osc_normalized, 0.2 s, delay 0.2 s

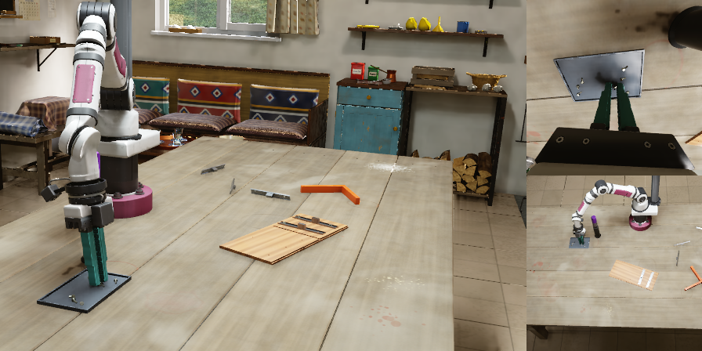R 198 -427 781, 14 -3 -99, 21 98 0, 9. Camera 752 -1339 1242, -26 93 -25, 96 28 4

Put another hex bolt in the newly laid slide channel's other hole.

[-0.002, 0.000, -0.007, 0.000, 0.000, 0.000, 0.76]
